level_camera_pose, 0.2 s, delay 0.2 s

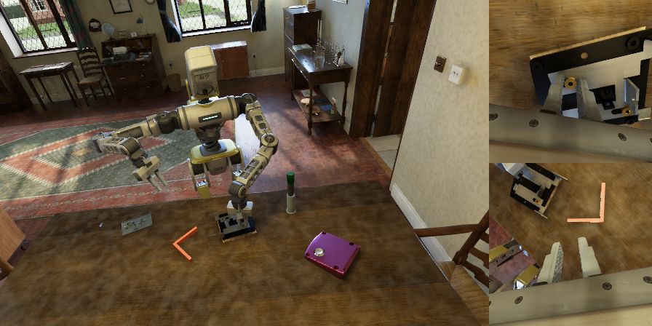R -433 704 905, 40 91 -14, -52 10 -85, 24. L -110 949 884, 0 100 1, -98 0 21, 20. Base. Camera 987, -6 57 82, 99 11 0
R392676476540591486448510415024 L472737471500600501402500521020 B500500500

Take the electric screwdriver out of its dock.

L472736471500600501402500521031
